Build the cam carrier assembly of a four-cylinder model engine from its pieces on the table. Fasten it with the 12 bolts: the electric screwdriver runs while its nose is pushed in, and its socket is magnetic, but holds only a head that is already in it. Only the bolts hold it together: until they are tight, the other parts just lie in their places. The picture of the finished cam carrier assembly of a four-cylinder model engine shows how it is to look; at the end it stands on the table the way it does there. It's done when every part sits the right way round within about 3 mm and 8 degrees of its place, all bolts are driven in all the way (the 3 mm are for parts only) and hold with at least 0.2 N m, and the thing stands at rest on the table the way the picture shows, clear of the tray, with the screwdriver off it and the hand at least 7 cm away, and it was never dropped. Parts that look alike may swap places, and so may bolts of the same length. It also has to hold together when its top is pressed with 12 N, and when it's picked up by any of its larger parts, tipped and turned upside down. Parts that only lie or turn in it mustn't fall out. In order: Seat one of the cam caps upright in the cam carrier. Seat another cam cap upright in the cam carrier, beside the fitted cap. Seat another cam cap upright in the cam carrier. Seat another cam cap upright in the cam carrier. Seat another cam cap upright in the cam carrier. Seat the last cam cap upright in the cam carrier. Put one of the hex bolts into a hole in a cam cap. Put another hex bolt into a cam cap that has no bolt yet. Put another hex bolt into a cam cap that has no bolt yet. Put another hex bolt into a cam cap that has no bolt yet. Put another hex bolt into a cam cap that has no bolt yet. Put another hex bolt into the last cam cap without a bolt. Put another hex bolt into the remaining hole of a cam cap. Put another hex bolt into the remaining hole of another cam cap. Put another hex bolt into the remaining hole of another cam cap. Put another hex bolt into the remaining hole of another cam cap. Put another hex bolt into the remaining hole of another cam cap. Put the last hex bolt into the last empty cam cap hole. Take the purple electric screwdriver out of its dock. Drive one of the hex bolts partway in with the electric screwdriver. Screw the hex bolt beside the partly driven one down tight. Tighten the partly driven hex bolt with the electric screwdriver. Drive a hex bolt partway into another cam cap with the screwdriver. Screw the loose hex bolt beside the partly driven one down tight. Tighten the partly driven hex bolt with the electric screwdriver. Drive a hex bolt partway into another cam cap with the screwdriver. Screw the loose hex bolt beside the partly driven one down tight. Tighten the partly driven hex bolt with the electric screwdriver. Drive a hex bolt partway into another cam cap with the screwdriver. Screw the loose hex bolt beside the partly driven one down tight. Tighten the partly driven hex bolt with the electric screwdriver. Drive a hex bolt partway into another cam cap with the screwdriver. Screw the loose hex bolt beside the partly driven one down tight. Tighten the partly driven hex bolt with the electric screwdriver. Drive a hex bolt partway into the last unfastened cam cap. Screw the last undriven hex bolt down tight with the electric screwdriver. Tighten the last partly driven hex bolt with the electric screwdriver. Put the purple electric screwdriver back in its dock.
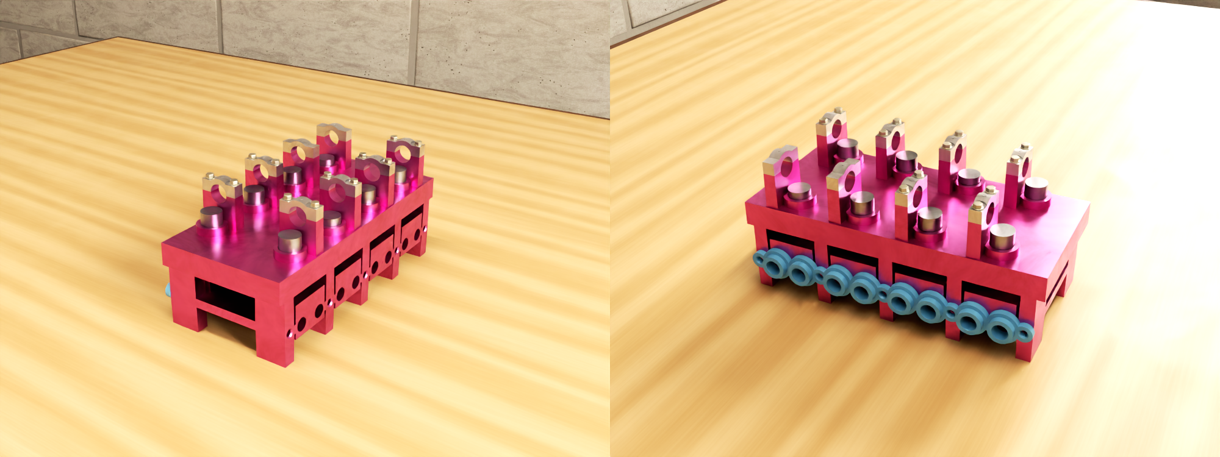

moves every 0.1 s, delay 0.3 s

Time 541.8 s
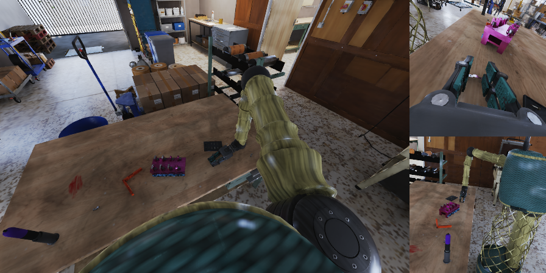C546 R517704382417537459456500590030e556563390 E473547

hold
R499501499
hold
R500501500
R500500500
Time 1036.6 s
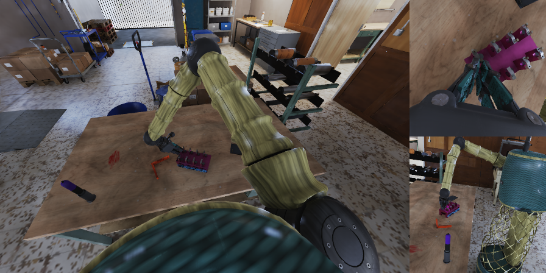C546 R459683391547584526551498414006e503538377 E473547

R500502500
hold
R500501500
hold
hold
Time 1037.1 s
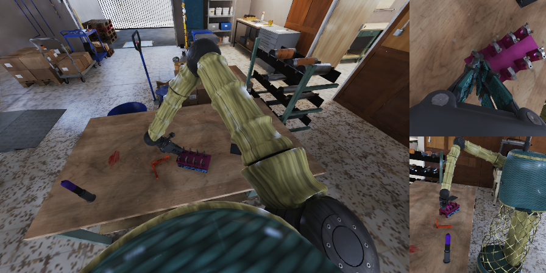C546 R459684391547584526551498414006e503538377 E473547

hold
R499500500
hold
R500501500
hold
R500501500
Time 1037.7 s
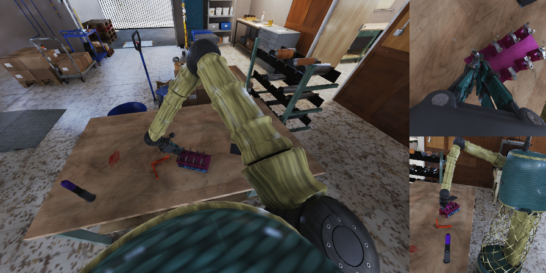C546 R459685391547584526551498414006e503539377 E473547

hold
R500502499
hold
R500500500
hold
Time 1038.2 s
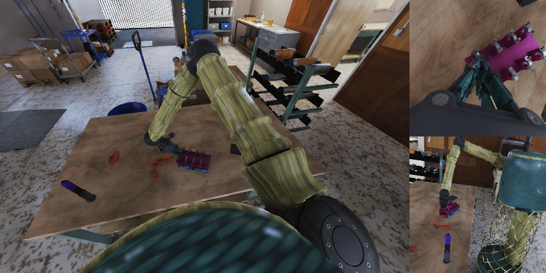C546 R459685391547584527551498414006e502539377 E473547

hold
hold
hold
hold
hold
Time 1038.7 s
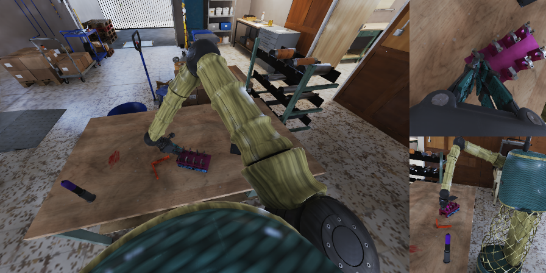C546 R459685392547584526551498414006e502539377 E473547

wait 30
R500501500
R499501500
hold
R499502500
hold
R500502499
